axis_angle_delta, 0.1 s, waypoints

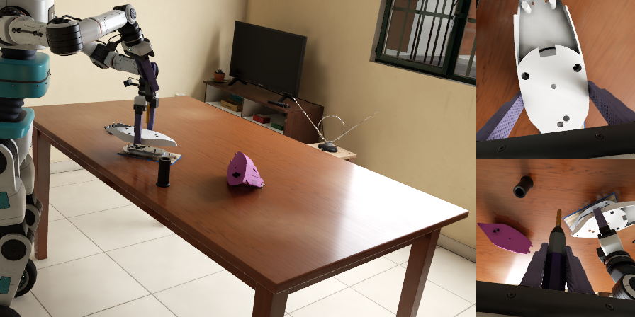R 491 -194 311, 42 20 -89, -42 91 1, 29. L 488 1 69, 0 0 -100, 43 90 0, 111. Base. Camera 335 -2084 726, 24 92 -32, 97 -21 12

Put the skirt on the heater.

right position: 0.0 0.0 0.1; gripper: 1.9
left position: 0.0 -0.2 -0.4; rotation: -0.59 -0.05 0.81 0.7; gripper: 10.1
base: 0.0 0.0 0.0
